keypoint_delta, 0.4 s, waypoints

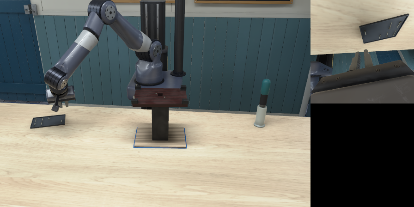R -415 558 1166, -16 78 61, -96 3 -29, 14. Base. Camera 649, 0 43 90, 100 1 0

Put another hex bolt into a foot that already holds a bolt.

R417586494489447546488445549 B500500500
